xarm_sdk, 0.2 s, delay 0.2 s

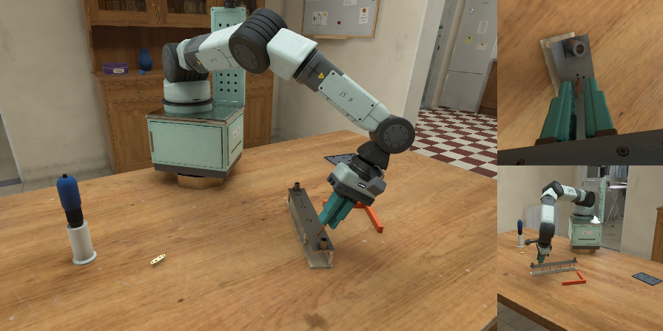R 306 429 93, 16 -44 -89, 27 -84 47, 14. Camera 911 387 472, -89 -21 -40, -24 97 2
arm.set_servo_cartesian([306.0, 428.8, 92.9, 152.3, -0.8, 18.5])
arm.set_gripper_position(130)

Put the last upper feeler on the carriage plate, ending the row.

arm.set_servo_cartesian([308.9, 421.0, 94.2, 161.0, -0.5, 18.0])
arm.set_gripper_position(3)
